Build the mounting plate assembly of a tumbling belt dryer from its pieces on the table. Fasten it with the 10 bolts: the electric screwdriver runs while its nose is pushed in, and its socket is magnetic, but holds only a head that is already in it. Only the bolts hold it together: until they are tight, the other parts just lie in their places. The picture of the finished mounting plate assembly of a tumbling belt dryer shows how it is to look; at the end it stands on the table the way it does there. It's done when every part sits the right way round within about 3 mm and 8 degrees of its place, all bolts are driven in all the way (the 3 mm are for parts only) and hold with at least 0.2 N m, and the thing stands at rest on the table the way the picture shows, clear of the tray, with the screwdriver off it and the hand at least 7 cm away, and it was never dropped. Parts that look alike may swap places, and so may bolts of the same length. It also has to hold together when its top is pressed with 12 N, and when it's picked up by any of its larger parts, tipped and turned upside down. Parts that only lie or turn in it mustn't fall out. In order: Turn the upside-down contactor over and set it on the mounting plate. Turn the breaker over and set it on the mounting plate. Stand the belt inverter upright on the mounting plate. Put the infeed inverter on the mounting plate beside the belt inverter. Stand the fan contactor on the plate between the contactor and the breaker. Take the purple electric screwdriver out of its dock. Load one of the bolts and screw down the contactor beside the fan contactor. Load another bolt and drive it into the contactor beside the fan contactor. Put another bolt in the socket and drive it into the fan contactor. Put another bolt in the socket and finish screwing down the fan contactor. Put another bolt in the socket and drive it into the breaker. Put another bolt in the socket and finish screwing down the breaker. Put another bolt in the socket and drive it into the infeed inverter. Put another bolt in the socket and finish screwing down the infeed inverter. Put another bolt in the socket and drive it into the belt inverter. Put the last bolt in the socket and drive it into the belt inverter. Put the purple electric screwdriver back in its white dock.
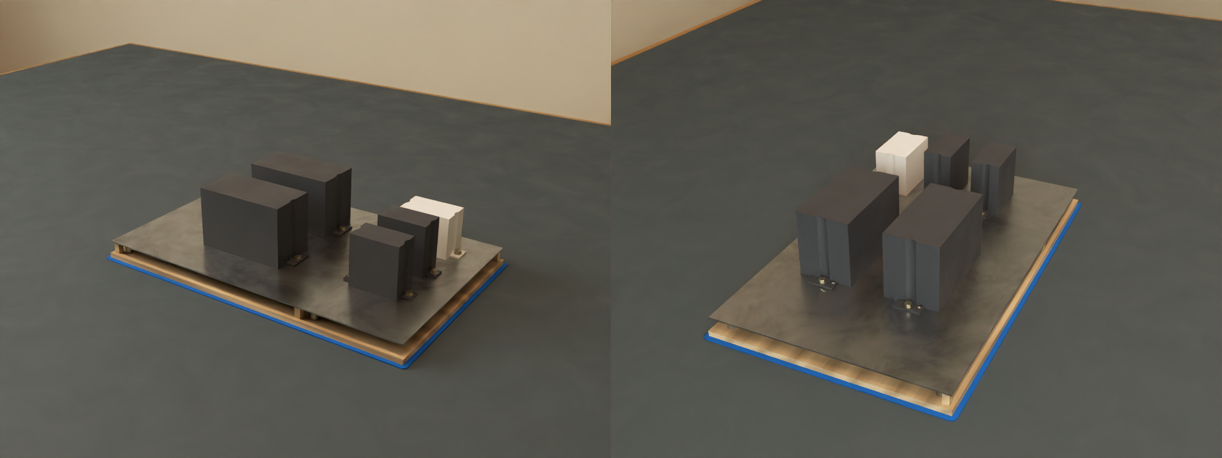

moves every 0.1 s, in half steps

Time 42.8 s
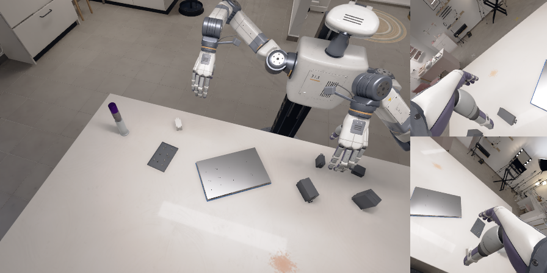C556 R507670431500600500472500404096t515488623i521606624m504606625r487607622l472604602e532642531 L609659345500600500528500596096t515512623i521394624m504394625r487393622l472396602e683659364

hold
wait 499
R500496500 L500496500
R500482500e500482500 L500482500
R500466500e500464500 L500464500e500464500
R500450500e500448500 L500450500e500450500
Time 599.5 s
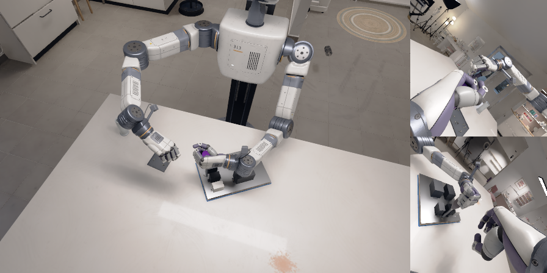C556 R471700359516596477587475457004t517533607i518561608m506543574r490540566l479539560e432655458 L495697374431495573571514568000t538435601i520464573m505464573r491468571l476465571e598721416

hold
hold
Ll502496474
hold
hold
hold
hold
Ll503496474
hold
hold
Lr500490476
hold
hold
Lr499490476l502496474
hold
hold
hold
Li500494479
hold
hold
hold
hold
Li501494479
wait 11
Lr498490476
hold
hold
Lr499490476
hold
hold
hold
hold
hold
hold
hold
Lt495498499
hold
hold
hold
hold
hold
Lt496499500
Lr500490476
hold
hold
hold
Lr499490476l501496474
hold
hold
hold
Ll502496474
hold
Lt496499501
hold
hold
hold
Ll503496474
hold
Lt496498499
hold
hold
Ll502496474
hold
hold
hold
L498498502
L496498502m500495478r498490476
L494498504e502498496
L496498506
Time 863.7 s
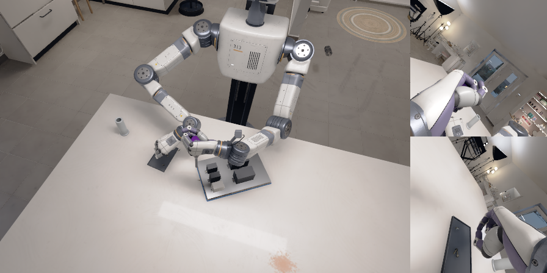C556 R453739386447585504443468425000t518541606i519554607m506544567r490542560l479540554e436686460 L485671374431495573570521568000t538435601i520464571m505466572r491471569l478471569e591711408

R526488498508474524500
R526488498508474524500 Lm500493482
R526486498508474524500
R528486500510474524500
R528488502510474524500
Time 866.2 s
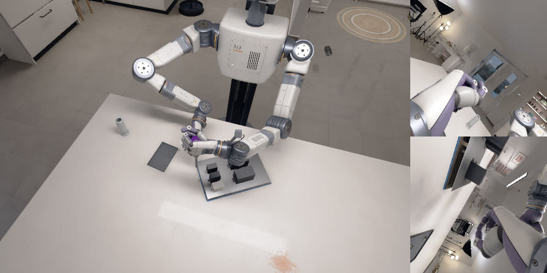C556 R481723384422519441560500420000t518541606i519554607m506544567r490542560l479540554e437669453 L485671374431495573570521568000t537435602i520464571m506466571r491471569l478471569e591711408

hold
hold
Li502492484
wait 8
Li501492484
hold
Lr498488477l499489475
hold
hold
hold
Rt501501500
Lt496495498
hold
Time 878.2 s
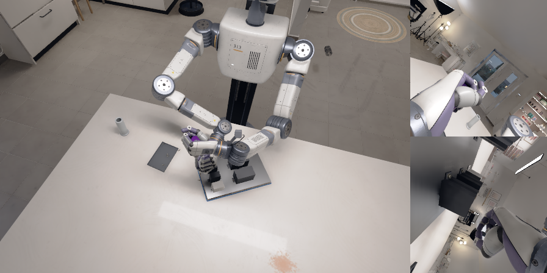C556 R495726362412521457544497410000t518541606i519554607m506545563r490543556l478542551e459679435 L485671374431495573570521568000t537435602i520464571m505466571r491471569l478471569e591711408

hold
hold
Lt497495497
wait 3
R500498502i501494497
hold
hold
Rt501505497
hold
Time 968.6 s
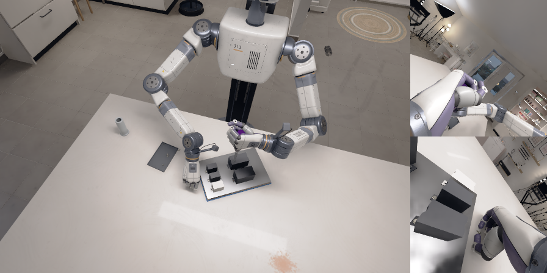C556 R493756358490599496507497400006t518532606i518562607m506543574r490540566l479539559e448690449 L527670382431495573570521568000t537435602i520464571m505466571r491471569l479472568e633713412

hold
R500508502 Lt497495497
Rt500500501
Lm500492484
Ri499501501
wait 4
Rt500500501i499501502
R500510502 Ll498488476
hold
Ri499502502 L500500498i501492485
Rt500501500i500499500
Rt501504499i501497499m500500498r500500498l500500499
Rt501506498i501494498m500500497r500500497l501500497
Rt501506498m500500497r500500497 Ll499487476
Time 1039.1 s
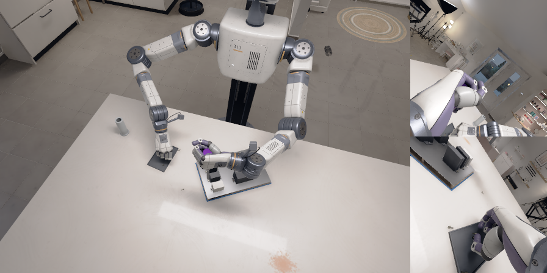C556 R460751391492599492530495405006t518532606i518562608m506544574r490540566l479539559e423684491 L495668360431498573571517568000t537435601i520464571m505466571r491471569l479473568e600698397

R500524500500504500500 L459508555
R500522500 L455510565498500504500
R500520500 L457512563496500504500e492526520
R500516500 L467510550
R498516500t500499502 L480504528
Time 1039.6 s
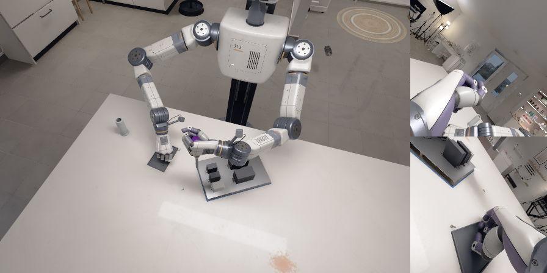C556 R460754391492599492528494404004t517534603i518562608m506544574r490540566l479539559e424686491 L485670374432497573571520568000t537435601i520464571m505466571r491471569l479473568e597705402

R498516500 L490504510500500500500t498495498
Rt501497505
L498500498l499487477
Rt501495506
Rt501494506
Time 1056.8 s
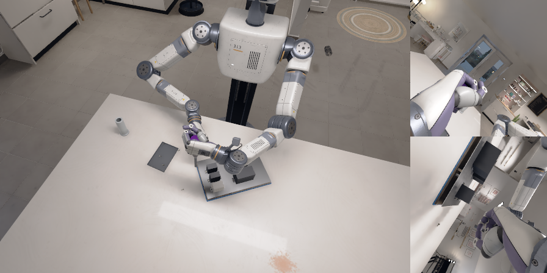C556 R494723378454518413588500453000t518540606i520553607m506544567r490542560l478541554e434702485 L488671378452496588586520547000t537435602i520464571m505466571r491471569l479473568e590700400

R545500455500532502500 Lt498496497
R545502453500532502500
R543502457500530502500 Li502493484
R539502460498528502500
R532500470498522502500
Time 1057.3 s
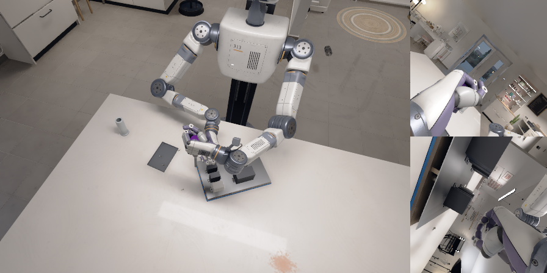C556 R503723367432517428573501431000t518540606i520553607m506544567r490542560l478541554e453714467 L488671377452496588586520547000t537435601i520464571m505466571r491471569l479473568e590700400

R522500482500514500500e542510467
R512498490500508500500
Ri500498499
R500500500
hold
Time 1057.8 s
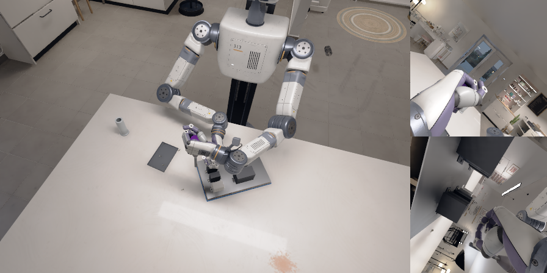C556 R506723365427517434568501426000t518540606i519553607m506544567r490542560l478541554e459716463 L488671377452496588586520547000t537435601i520464571m505466571r491471569l479473568e590699400

Rt501502499
hold
hold
Ll499487477
Lm500492485
hold
Lt497496499i501493485
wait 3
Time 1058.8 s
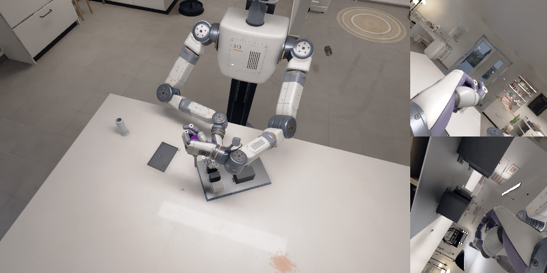C556 R506723365427517433568501426000t519540606i519553607m506544567r490542560l478541554e459716463 L488671377452496588586520547000t537435602i520464571m506466571r491471569l479472568e590699400

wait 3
Lt497495497
hold
hold
Ll498487478
R496502500
R492504498
R486508496
R482512494
R476514494
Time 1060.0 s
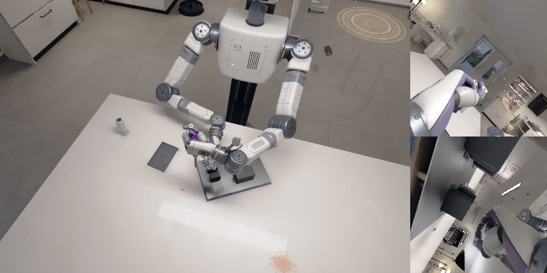C556 R503725364427517433568501426000t519540606i519553607m506544567r490542560l478541554e457715464 L488671377452496588586520547000t537435602i520464571m506466571r491471569l479472568e590699400

R474514494
R474510496
R474506496t500501499
R476502494
R478498494
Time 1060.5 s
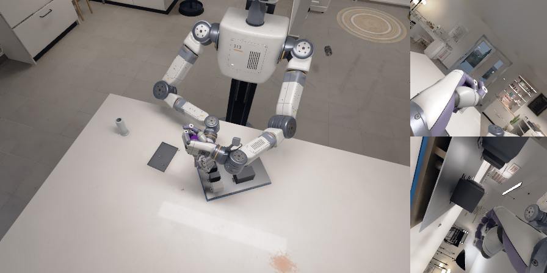C556 R497727362427517433568501426000t518540606i519553607m506544567r490542560l478541554e454714466 L488671378452496588586520547000t537435602i520464571m506466571r491471569l479472568e590699400

R484496496498502502500
R490496498
R498496500500500500500
R500496500 Lt497495497
R500496500 Li501493484
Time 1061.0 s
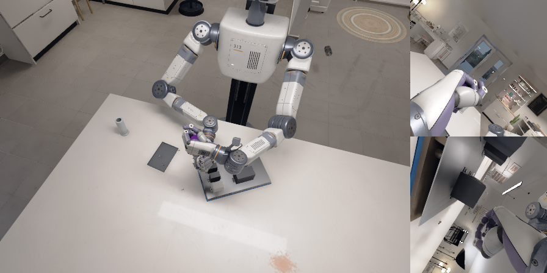C556 R495726362427516434567501426000t518540606i519553607m506544567r490542560l478541554e453714467 L488671377452496588586520547000t537435602i520464571m506466571r491471569l479472568e590699400

R500496500
R500494500
hold
hold
R502498500
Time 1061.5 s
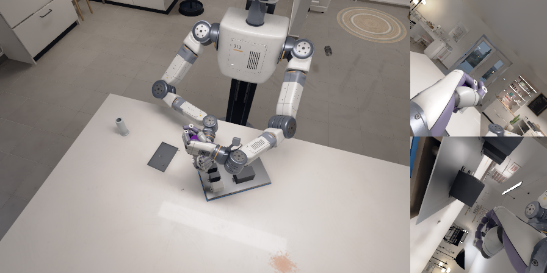C556 R495725362427516434567501426000t518540606i519553607m506544567r490542560l478541554e453713466 L488671377452496588586520547000t537435602i520464571m506466571r491471569l479472568e590699400

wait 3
Ll498487477
hold
Lm500492484
hold
hold
Rt500504499i501496498
Rt500505498i501494497m500501498r500500498l500500499 Ll499487477
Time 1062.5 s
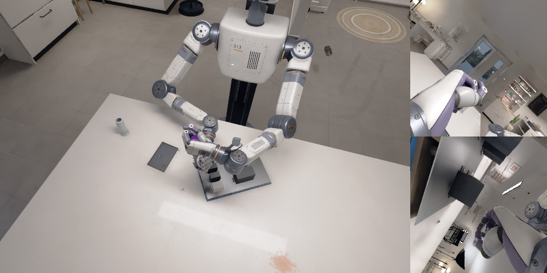C556 R495725361427516434567501426000t518540606i519553607m506544567r490542560l478541554e453713466 L488671377452496588586520547000t537435602i520464571m506466571r491471569l479473568e590699400

R500498502m500500497
Rt500506497i501494496m500500497r500501497l500501498
Rm500501498
R500502500
Rm500501499
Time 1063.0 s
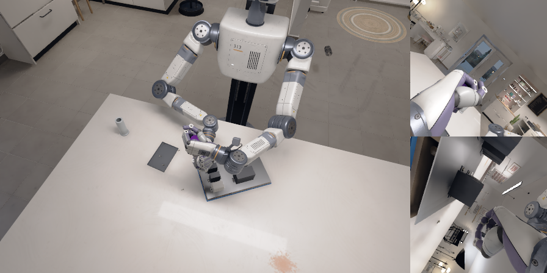C556 R495725362427516434567501426000t518540606i520552608m506545564r490543557l478542551e453713466 L488671377452496588586520547000t537435602i520464571m506466571r491471569l479472568e590699400

R500504500
hold
hold
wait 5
R500498502
R500494500 Lt498495498
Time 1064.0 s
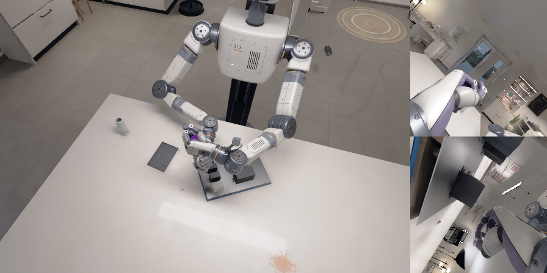C556 R495726362427516434567501426000t518540606i520552608m506545563r490543557l478542551e453714466 L488671377452496588586520547000t537435602i520464571m506466571r491471569l479472568e590699400

R500494500
hold
hold
R500500500 Lm499492485l498487478
hold
R500502500 Li502493485
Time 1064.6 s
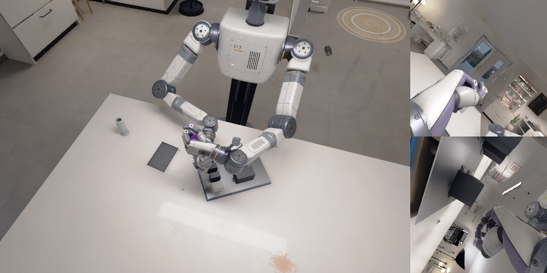C556 R495725361427516434567501426000t518540606i520553608m506545563r490543557l478542551e453713466 L488671378452496588586520547000t537435602i520464571m505466571r491471569l479472568e590699400

R500502502
R500502502 Lt497495496
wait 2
R500500500
hold
Lm500492484
R500496500 Lt497496498
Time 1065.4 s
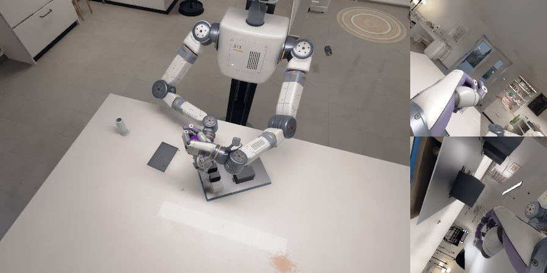C556 R495726362427516434567501426000t518540606i520553608m506545563r490543557l478542551e453714467 L488671377452496588586520547000t537434601i520464571m505466571r491471569l479472568e590699400

R500494502
R500494502
R500496500 Lt497496499l498487477
R500498500
R500500500 Li501493484
R500502500
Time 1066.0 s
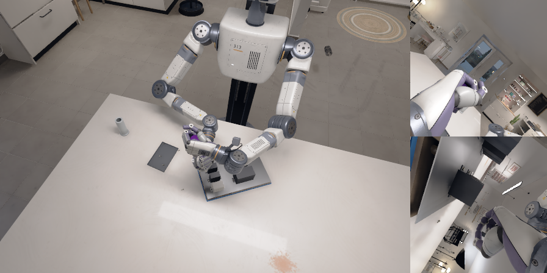C556 R495725362427516434567501426000t518540606i520553608m506545563r490543557l478542551e453713467 L488671378452496588586520547000t537435602i520464571m505466571r491471569l479473568e590699400

R502504502
R502502502
Lr498486481
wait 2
Ll499487477
hold
R500498500 Lt497495497
R500496500
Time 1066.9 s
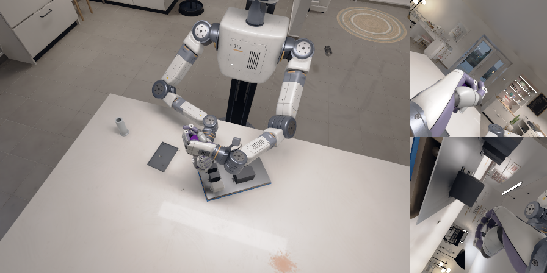C556 R495725362427516434567501426000t518540606i520553608m506545563r490543557l478542551e453714467 L488671377452496588586520547000t537435602i520464571m505466571r491471569l479472568e590699400

R500494500
R500494500
R500496500
R500500500 Lt498495497r499487480
R500504500
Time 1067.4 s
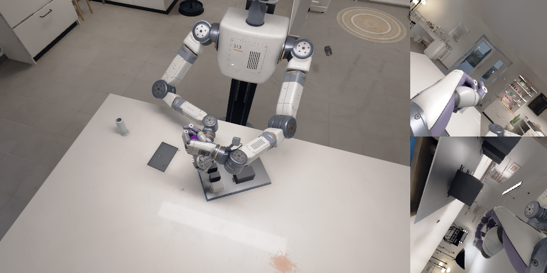C556 R495725362427516434567501426000t518540606i520553608m506545563r490543557l478542551e453713466 L488671378452496588586520547000t537435602i520464571m505466571r491471569l479472568e590699400

R502506500
hold
R500502500 Lm500492485
hold
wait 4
R502496502
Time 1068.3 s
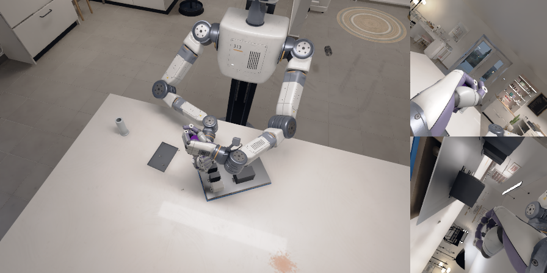C556 R495726361427516434567501426000t518540606i520553608m506545563r490543557l478542551e453714467 L488671377452496588586520547000t537435602i520464571m506466571r492471569l479472568e590699400

R502492500e496494494 Lr498487480
R500490500
Ll498487478
R500498502 Lt497495497
R500502502
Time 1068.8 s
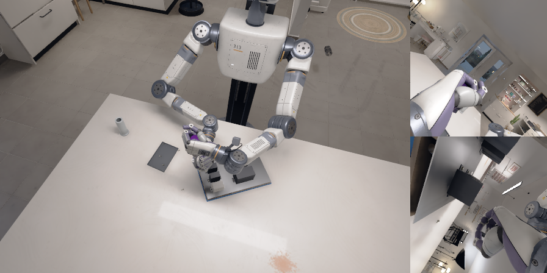C556 R495725362427516434567501426000t518540606i520553608m506545563r490543557l478542551e452713466 L488671378452496588586520547000t537435602i520464571m506466571r491471569l479472568e590699400

R500504502
R500506500
R500506500
hold
hold
Lt497496498
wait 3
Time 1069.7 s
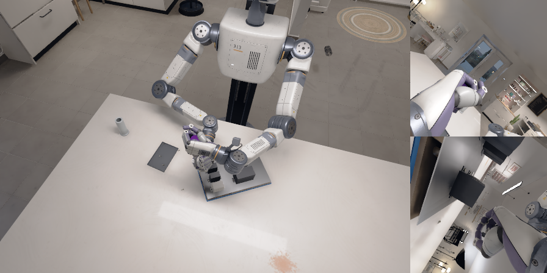C556 R495726362427516434567501426000t518540606i520553608m506545563r490543557l478542551e453713466 L488671377452496588586520547000t537435602i520464571m506466571r491471569l479473568e590700400

Ll498487477
R500500500
R500502500
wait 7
Ll499487477
hold
Rt500505497i500495496
Rt500504498i500495497
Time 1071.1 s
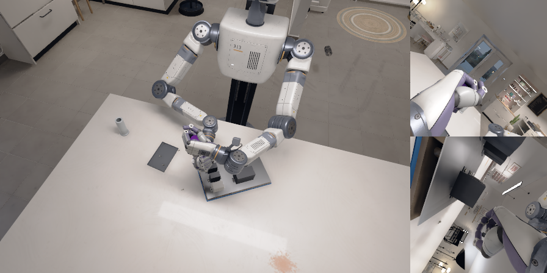C556 R495726362427516434567501426000t518540606i519553608m507545563r490543557l478542551e453713466 L488671377452496588586520547000t537435602i520464571m506466571r491471569l479472568e590700400

R502502502i501496497
R504504502t501503499m500500501
R506506506m500499501r500500501l501500501
R510504510t500502499i500497498m500499502l501499501
R514502514r500499501
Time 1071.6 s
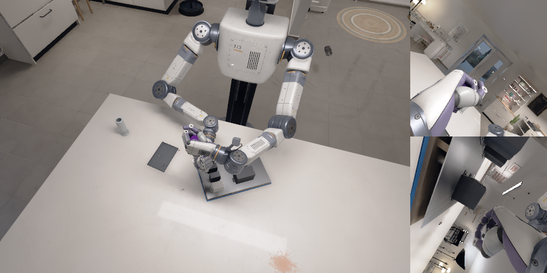C556 R496727363427516434567501426000t519540606i519553607m507544564r490543557l479541552e453714467 L488671377452496588586520547000t537435602i520464571m506466571r491471569l479472568e590700400

R518500514m500500502r500499501l500499501
R518500514
R514500512l500500501
R508500508r500500501
R504500504m500500501
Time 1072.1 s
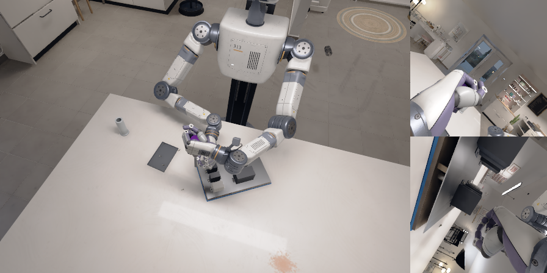C556 R499727366427516434567501426000t519540606i519553607m507544566r490542559l478541553e455716467 L488671377452496588586520547000t537435602i520464571m506466571r491471569l479472568e590700400

hold
hold
hold
Lm500492484
hold
hold
Ll498487478
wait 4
Lt498497499
Rt499502499
hold
Li502493485
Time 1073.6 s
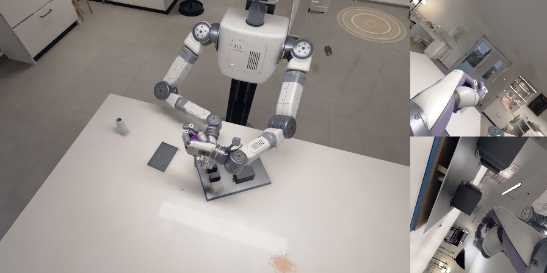C556 R500727366427516434567501426000t518540606i519553608m507544567r490542559l478541553e455716467 L488671377452496588586520547000t537435602i520464571m506466571r491471569l479472568e590700400

Lt497496498
hold
R498498504500498500500
R496498508500494500500
R492496516500490500500 Li501493485l498487477
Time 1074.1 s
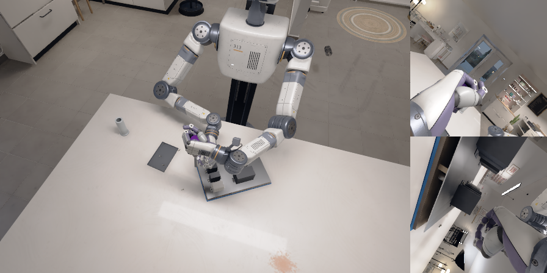C556 R499727366428516432569501427000t518540606i519553608m507544567r490542559l478541553e454715468 L488671377452496588586520547000t537435602i520464571m506466571r491471569l479472568e590700400

R488494522500484500500 Lt497496497
R482492530500478500500 Lm499492485
R478492536500474500500
R473492540500470500500e431452555
R471492542500466500500
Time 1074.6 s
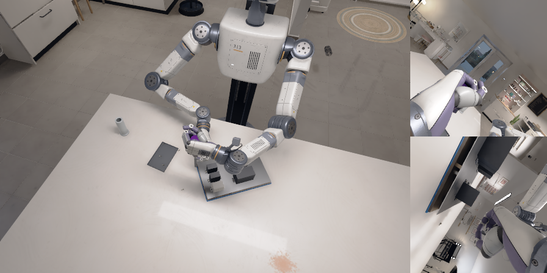C556 R495725373443516420581501442000t518540606i519553608m507544567r490542559l478541553e441708479 L488671377452496588586520547000t537435601i520464571m505466571r491471569l479473568e590700400

R471490540500466500500
R474490538500468500500
R478490532500474500500 Ll499487477
R482492528500478500500
R488494520500484500500
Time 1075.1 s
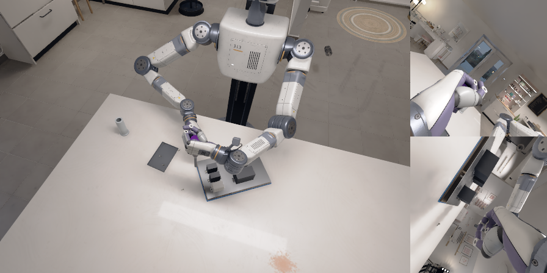C556 R490723382465516408593501464000t518540606i519553607m507544567r490542559l478541553e429697493 L488671377452496588586520547000t537435601i520464571m505466571r491471569l479472568e590700400

R492496514500488500500 Lm500492484
R496498508
hold
hold
R500500500 Lt498496499
hold
Lt498496498
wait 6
Lt497495498
hold
hold
hold
hold
Li501493484
Ll498487478
hold
Lm500492485
Lt497495497
hold
hold
hold
hold
hold
Ri500498499
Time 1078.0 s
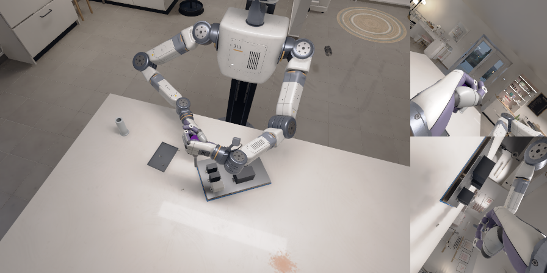C556 R489722384470516406595501469000t518540606i519553607m507544567r490542559l478541553e427695496 L488671377452496588586520547000t537435602i520464571m505466571r491471569l479472568e590700400

Li502493484
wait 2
Ll498487477
hold
Rt500503498 Lt498495497
hold
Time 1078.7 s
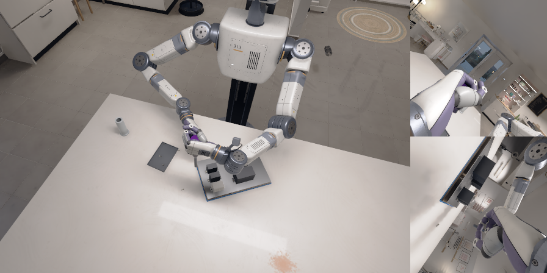C556 R489722384470516406595501469000t518540606i519553608m507544567r490542559l478541553e427695496 L488671377452496588586520547000t537435602i520464571m505466571r491471569l479473568e590700400

hold
hold
Ll499487477
hold
hold
hold
Lr499487479
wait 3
Li501493485
hold
Lt497496497
hold
Lr498487480
hold
hold
Lt497496498
hold
hold
Ll498487478
hold
Lt497497499
R502500498500498500500
R504498496500496500500
R506498490500490502500 Li501493484m500492484
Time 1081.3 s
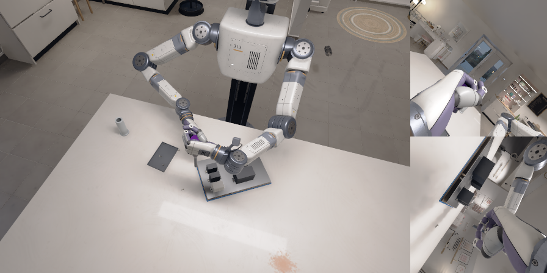C556 R490722383471516406596501471000t518540606i519553608m507544567r490542559l478541553e427695496 L488671377452496588586520547000t536435601i520464571m506466571r491471569l479472568e590700400

R510500480498484504500
R512502472498478504500
R518502466500474506500
R518502464500474506500
R518502466498476506500l500500501
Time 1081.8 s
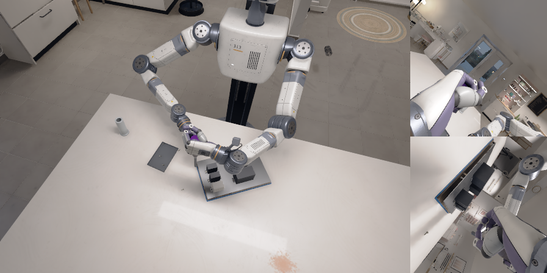C556 R494723375490514401599505491000t518540606i519553608m507544567r490542559l478541553e428695490 L488671377452496588586520547000t536435601i520464571m506466571r491471569l479472568e590699400

R514502474500480504500
R510500482500486504500
R504500490500492502500
R502500496500496500500
hold
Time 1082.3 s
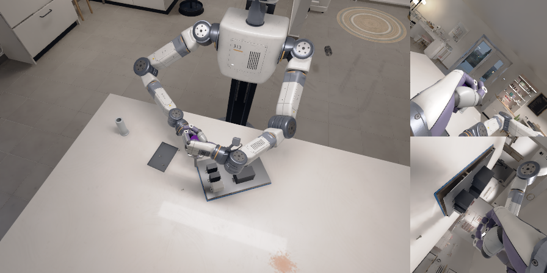C556 R496723371499514401600507500000t518540606i519553608m507544567r490542559l478541554e430696487 L488671377452496588586520547000t536435601i520464571m506466571r491471569l479472568e590700400

hold
hold
Ll498487477
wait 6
Ll499487477
hold
hold
hold
Lt498496498
hold
hold
hold
R500502498
R500506494t501503498
R500510490
R500514484498500500500
R500516478 Li502493485
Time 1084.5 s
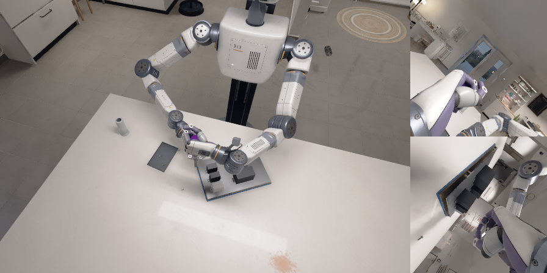C556 R496725369499513401600507500000t518540606i519553608m507544567r490542559l478541554e431699486 L488671377452496588586520547000t537435602i520464571m506466571r491471569l479472568e590700400

R502514476
R500508472 Lm499492485
R500504472
R498500476
R500498484500500498500
